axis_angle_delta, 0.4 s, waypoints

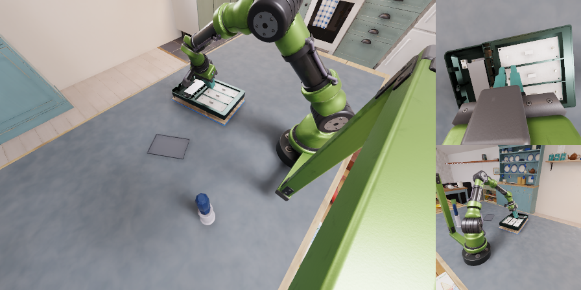R 469 4 87, 7 -43 -90, -99 -15 0, 12. Camera 27 448 533, 36 -41 -84, -75 -67 0

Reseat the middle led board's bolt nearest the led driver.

position: -0.2 1.4 -0.7; rotation: -0.85 -0.04 -0.52 20.7
